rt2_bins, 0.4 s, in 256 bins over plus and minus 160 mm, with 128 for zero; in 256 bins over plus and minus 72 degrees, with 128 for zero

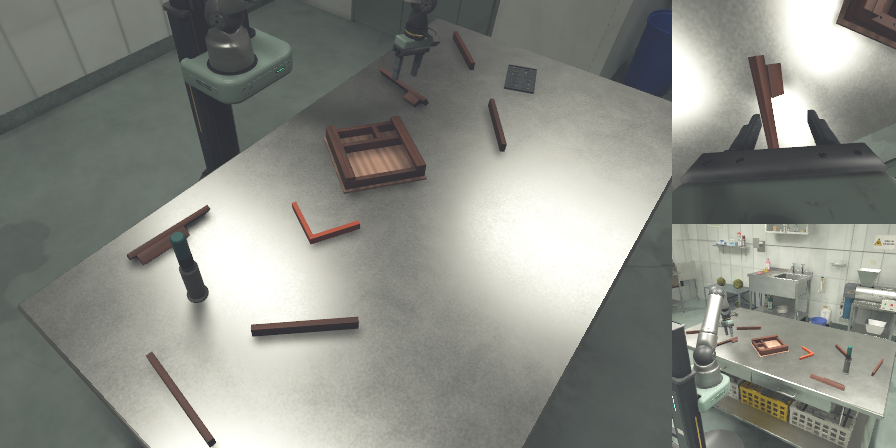R 535 274 82, -5 -16 -99, -28 -94 17, 66. Base. Camera 1244 -931 933, -42 51 -75, 77 64 0

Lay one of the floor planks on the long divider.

0 104 171 129 104 135 127 139 128 128 128
